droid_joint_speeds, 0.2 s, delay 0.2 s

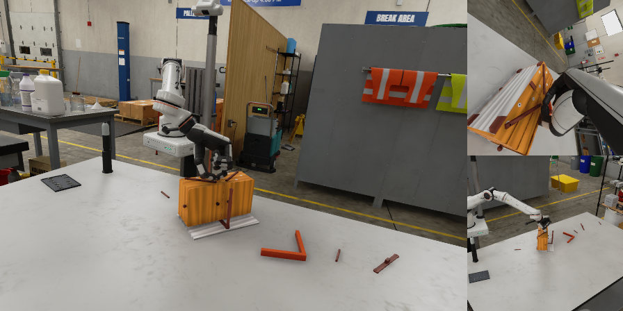R joints -46 52 57 -108 -81 65, 471 654 157, 19 44 -88, -92 40 0, 0, tips 24 55 154, 26 76 157, 9 62 101, -14 58 90, -30 56 81. Torso joints 478. Base. Camera 1132 1136 503, -80 -52 -30, -56 82 10

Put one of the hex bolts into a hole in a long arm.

[0.03, -0.19, 0.40, 0.15, 0.30, -0.55, 1.00, 0.000, 0.000, 0.000, 0.000, 0.000, 0.000, 0.000, 0.000, 0.000, 0.000, 0.000, 0.000, 0.000, 0.000, 0.000, 0.000, 0.000, 0.000, 0.00]
